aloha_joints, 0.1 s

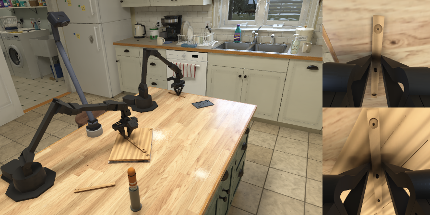R joints 69 39 66 1 75 88, 248 20 39, -2 0 -100, 34 94 0, 24. L joints -64 10 121 0 50 105, 207 774 16, 0 0 -100, -19 -98 0, 14. Camera 1051 -849 784, -48 76 -44, 86 51 -5
[-1.122, 0.168, 2.107, 0.005, 0.868, 1.829, 0.22, 1.198, 0.689, 1.149, 0.016, 1.309, 1.541, 0.36]

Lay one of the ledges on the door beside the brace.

[-1.123, 0.153, 2.096, 0.008, 0.907, 1.817, 0.15, 1.198, 0.689, 1.149, 0.016, 1.309, 1.541, 0.46]
